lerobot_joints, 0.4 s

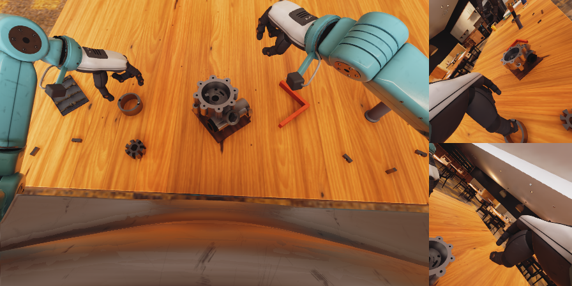R joints 48 42 -48 126 25 -57 39, 517 -91 263, 41 24 -88, 76 45 48, 9, tips 15 30 124, 15 63 125, 6 44 74. L joints 24 34 -6 112 60 -89 -28, 457 252 157, 1 1 -100, -62 79 0, 47, tips 15 -4 124, 15 -89 126, 6 -44 74. Torso joints 321. Base. Head 3 66. Camera 122 2 593, 40 2 -92, 4 -100 0
{"right_j1.pos": 47.5, "right_j2.pos": 41.8, "right_j3.pos": -48.5, "right_j4.pos": 125.7, "right_j5.pos": 24.5, "right_j6.pos": -57.4, "right_j7.pos": 38.7, "right_grip.pos": 9, "right_thumb_x.pos": 15.3, "right_thumb_y.pos": 29.9, "right_thumb_z.pos": 124.4, "right_index_x.pos": 15.5, "right_index_y.pos": 63.4, "right_index_z.pos": 125.3, "right_middle_x.pos": 6.1, "right_middle_y.pos": 43.8, "right_middle_z.pos": 74.4, "left_j1.pos": 23.6, "left_j2.pos": 33.9, "left_j3.pos": -5.6, "left_j4.pos": 111.6, "left_j5.pos": 59.6, "left_j6.pos": -88.9, "left_j7.pos": -28.1, "left_grip.pos": 49, "left_thumb_x.pos": 15.4, "left_thumb_y.pos": -4.2, "left_thumb_z.pos": 124.2, "left_index_x.pos": 15.5, "left_index_y.pos": -89.4, "left_index_z.pos": 125.5, "left_middle_x.pos": 6.0, "left_middle_y.pos": -43.7, "left_middle_z.pos": 74.1, "t1.pos": 321.3, "forward.pos": 0.0, "left.pos": 0.0, "turn_left.pos": 0.0, "pan.pos": 2.5, "tilt.pos": 66.4}

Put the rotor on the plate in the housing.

{"right_j1.pos": 46.5, "right_j2.pos": 52.1, "right_j3.pos": -46.1, "right_j4.pos": 124.3, "right_j5.pos": 31.8, "right_j6.pos": -40.6, "right_j7.pos": 34.6, "right_grip.pos": 9, "right_thumb_x.pos": 15.1, "right_thumb_y.pos": 29.9, "right_thumb_z.pos": 124.4, "right_index_x.pos": 15.4, "right_index_y.pos": 63.4, "right_index_z.pos": 125.2, "right_middle_x.pos": 6.1, "right_middle_y.pos": 43.9, "right_middle_z.pos": 73.8, "left_j1.pos": 23.3, "left_j2.pos": 36.7, "left_j3.pos": -6.9, "left_j4.pos": 109.0, "left_j5.pos": 69.9, "left_j6.pos": -91.2, "left_j7.pos": -43.7, "left_grip.pos": 49, "left_thumb_x.pos": 15.3, "left_thumb_y.pos": -4.0, "left_thumb_z.pos": 124.2, "left_index_x.pos": 15.5, "left_index_y.pos": -89.7, "left_index_z.pos": 125.5, "left_middle_x.pos": 6.1, "left_middle_y.pos": -43.8, "left_middle_z.pos": 73.9, "t1.pos": 321.1, "forward.pos": 0.0, "left.pos": 0.0, "turn_left.pos": 0.0, "pan.pos": 2.5, "tilt.pos": 66.4}
